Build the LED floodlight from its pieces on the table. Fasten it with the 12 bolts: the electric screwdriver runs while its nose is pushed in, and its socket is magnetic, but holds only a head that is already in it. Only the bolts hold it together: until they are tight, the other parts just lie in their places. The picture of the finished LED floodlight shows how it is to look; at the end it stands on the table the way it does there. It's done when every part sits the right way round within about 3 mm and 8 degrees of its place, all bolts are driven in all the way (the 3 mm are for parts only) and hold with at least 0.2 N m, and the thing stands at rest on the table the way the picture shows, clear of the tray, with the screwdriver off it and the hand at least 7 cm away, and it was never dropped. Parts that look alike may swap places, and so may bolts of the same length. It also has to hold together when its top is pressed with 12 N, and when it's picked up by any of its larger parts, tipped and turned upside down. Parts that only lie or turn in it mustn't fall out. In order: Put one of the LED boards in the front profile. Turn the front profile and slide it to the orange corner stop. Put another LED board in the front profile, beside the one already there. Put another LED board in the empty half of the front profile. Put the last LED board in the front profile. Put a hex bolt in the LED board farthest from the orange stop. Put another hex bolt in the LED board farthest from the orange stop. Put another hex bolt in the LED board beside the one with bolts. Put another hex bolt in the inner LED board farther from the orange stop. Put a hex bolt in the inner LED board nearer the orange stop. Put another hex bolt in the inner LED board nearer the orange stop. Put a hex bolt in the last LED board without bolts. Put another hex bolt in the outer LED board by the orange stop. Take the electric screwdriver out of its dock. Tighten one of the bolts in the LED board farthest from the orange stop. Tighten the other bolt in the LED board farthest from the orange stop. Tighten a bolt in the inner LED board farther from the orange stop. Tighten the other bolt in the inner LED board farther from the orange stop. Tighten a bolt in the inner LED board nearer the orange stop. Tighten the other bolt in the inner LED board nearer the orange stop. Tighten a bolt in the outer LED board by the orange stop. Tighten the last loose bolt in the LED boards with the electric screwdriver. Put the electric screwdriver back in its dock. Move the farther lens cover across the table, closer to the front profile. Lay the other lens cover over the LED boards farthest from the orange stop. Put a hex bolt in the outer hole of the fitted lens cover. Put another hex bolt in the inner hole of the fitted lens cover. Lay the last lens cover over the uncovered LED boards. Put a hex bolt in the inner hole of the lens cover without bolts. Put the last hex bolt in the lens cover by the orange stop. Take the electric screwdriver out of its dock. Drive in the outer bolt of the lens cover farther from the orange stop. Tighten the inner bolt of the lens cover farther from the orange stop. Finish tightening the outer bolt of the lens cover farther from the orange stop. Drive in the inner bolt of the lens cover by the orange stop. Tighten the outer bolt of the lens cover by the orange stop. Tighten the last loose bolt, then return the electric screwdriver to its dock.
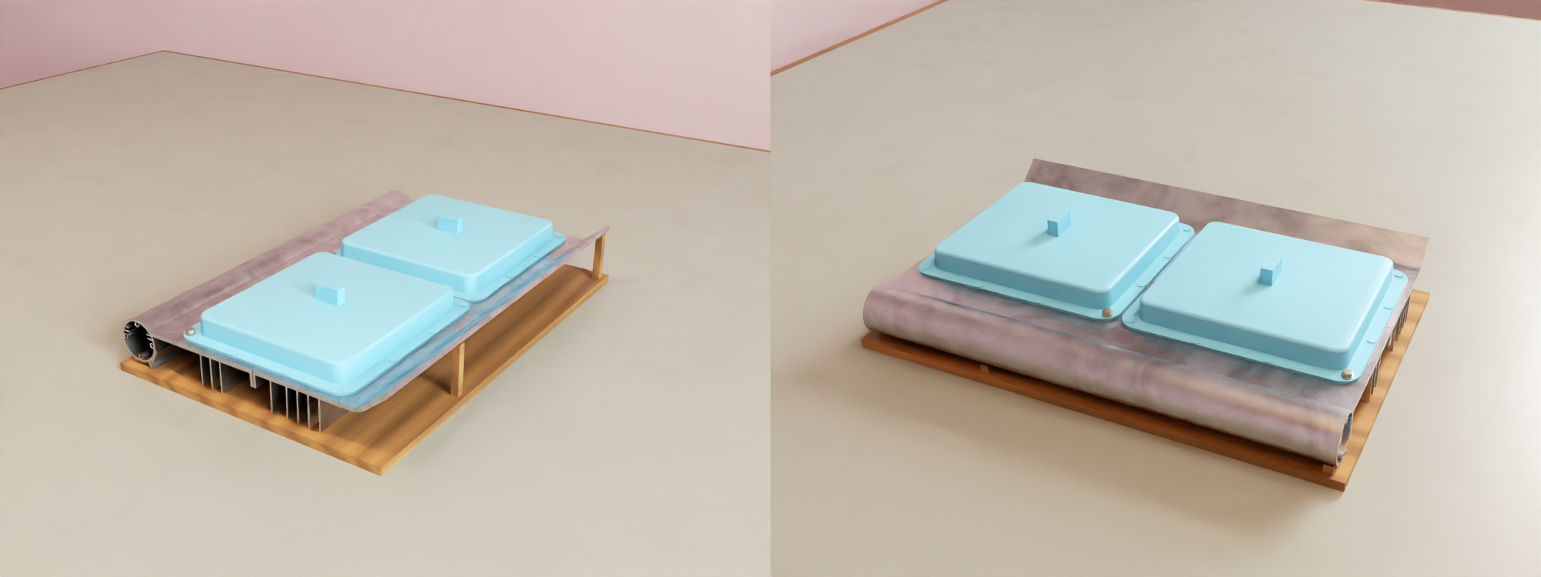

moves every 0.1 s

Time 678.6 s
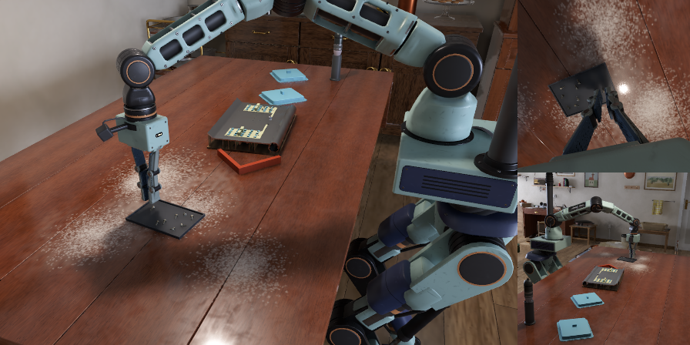C529 R436628453498600497418500557010e514525482

R502504503500499500500
R502504502500499500500
R502504503500499500500
R502504503500499500500
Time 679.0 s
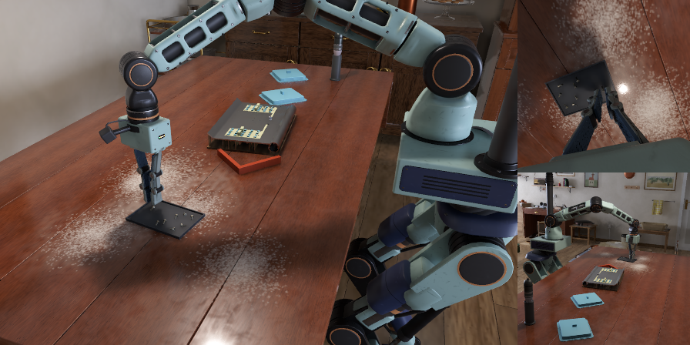C529 R436630454498600497417500556010e514525483

R502504503500499500500
R502504502500499500500
R502505502
R501505501
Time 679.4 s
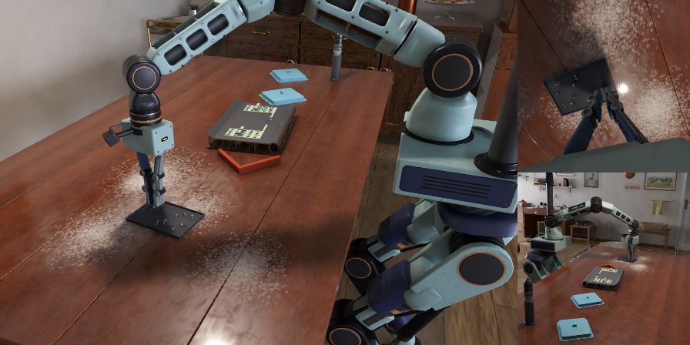C529 R437632455498600497417500555010e514525484

R500505500
R500505500
R500505500e499505503
R500505500
